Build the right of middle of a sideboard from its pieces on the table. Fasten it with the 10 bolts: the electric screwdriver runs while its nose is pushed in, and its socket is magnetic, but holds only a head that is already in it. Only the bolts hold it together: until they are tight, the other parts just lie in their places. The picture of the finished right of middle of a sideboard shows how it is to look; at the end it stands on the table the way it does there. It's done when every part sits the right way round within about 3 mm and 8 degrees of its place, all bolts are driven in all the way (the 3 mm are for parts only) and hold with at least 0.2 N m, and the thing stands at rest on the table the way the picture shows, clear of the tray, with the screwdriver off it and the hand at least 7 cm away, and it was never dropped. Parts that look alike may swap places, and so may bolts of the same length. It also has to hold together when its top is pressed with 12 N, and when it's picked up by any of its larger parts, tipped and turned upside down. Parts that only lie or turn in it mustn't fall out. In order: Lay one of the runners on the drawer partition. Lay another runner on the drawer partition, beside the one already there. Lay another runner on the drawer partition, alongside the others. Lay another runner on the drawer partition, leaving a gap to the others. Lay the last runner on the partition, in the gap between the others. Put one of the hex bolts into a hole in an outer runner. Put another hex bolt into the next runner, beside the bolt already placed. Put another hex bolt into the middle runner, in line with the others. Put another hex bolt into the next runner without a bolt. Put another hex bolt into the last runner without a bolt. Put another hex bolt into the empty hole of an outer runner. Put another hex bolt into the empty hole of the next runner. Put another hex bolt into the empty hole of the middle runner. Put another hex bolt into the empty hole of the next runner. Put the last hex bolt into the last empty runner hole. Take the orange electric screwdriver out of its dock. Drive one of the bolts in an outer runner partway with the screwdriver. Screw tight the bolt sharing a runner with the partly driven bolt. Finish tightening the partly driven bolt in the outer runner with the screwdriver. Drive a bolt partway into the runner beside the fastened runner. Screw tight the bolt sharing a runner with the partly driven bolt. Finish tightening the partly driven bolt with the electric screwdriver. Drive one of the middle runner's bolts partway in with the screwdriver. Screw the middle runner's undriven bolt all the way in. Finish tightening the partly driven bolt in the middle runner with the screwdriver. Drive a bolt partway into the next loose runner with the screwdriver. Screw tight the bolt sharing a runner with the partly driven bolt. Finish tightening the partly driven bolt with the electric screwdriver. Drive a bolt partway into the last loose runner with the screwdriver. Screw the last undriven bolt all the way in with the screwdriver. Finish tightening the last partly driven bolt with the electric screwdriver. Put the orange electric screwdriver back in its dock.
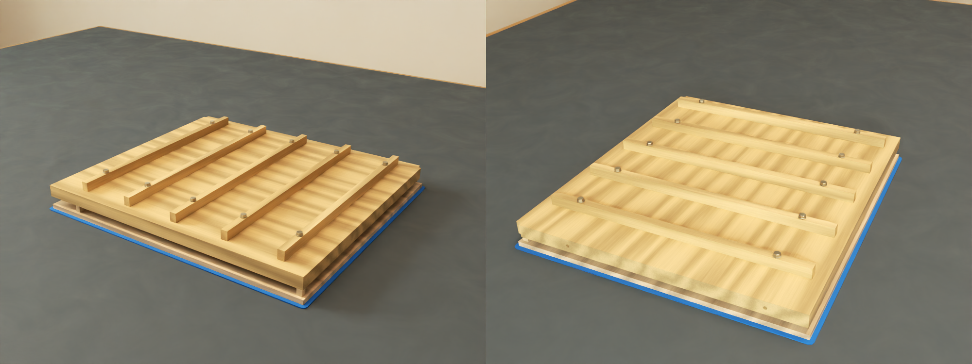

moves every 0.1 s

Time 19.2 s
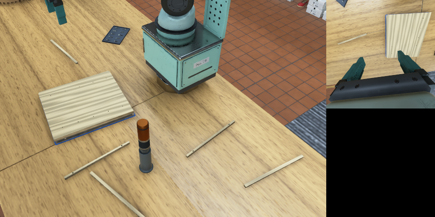C547 R402656513500600499557499418094e472555517

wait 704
R500500500500500500460
R500494501500501500460
R499484503500503500460
R498482507500510500460
R497489513500518500460
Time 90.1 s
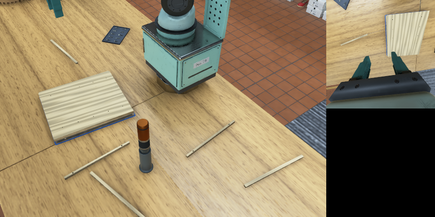C547 R402651515500600499551499414054e474554518

R497501518500523500470
R497511520500526500500
R497520521500528500500
R496526521500527500500
R496533521500527500500
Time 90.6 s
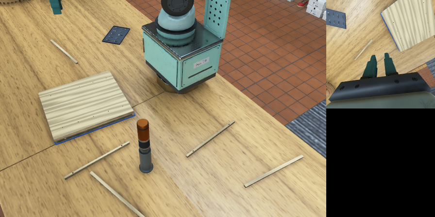C547 R400658525500600499505499400024e469556519

R496539520500527500500
R496546519500525500500
R496549518500523500500
R496549517501521500500
R497552516501520500500
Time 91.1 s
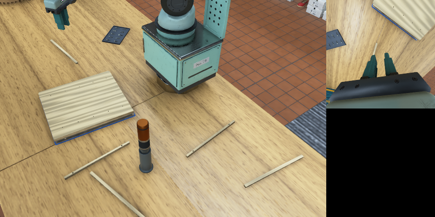C547 R398682535500600500460500408024e454566520

R497552514500518501500
R497553512500518501500
R497552510500516501500
R497549509500514500500
R498545508500513500500
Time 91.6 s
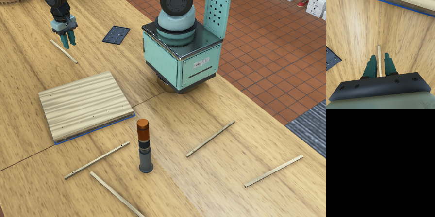C547 R396710542500600500434500425024e438584524

R499537507500511501500
R500528504500507501500
R499521502500503500500
R499513501500501500500
R500508501
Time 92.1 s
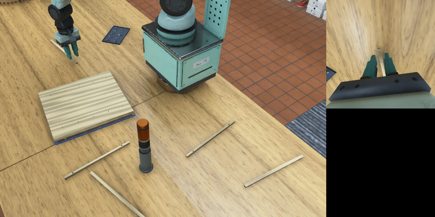C547 R396725544500600500425500433024e431594527

R500504500
hold
hold
hold
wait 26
R501502500
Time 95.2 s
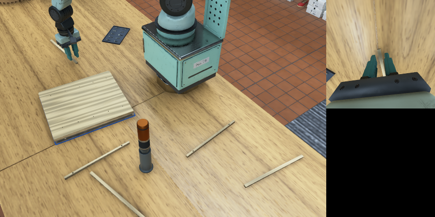C547 R396726544500600500425500433024e431595527

R501505500
R501506500
R500506501
R500506501
R501506500
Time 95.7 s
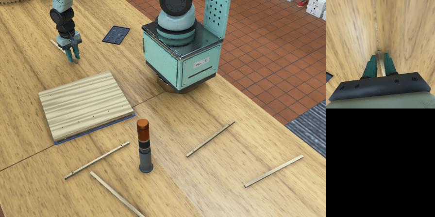C547 R396729544500600500425500433024e430597528

R501506499
R500506500
R500505500
R501504500
R501503500
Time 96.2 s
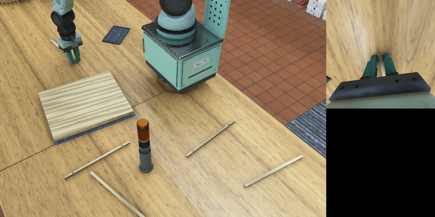C547 R396732544500600500425500433024e429599528

hold
hold
R500500500500501500476
hold
hold
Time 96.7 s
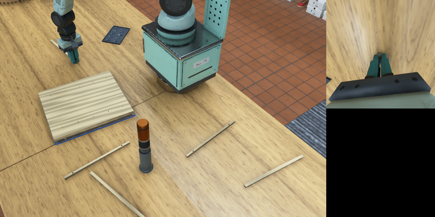C547 R396732544500600500425500434009e429600528

hold
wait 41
R500494499
R501485498500500501500
R504479491502500503500
R509478479504501506500
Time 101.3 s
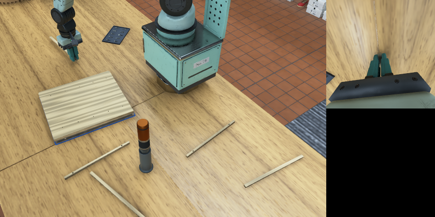C547 R397726542498600501425499434010e431594526

R513481468505502509500
R516485461505503511500
R517488456505503513500
R516490453503503514500
R514492453501503515500
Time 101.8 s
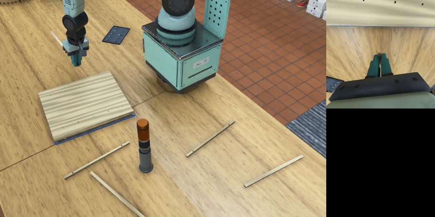C547 R405718521477597510423488437010e439582512

R513493453499502516500
R514493452497501518500
R515493452495501518500
R516494450493501517500
R516496449492501516500
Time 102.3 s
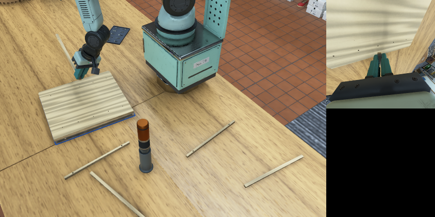C547 R413715495448585506429461442010e439584504

R517498450491500516500
R519499452490499516500
R521500453488499515500
R521501452486499514500
R521502452486498513500
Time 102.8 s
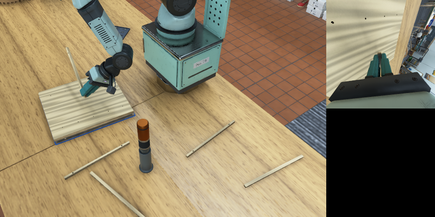C547 R423714469427567490444432453010e435600485

R522501452485497512500
R525502451484496511500
R526504452483496509500
R525506456483495506500
R523508461485495504500
